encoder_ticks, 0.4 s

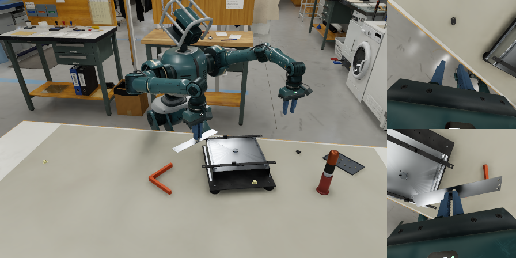R joints 113 41 -104 68 -74 98 22, 552 -302 207, 0 0 -100, 7 -100 0, 7. L joints 111 17 -117 46 -62 91 7, 614 196 181, 0 1 -100, -30 -95 -1, 30. Torso joints 261. Base. Camera 1300 -857 822, -69 49 -53, 59 81 -2
3339,2512,861,2827,1204,3161,2301,7,3315,2242,721,2573,1343,3080,2127,30,261,0,0,2048

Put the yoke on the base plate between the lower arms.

3287,2383,902,2789,1200,3135,2079,0,3315,2243,721,2574,1343,3080,2127,30,261,0,0,2048
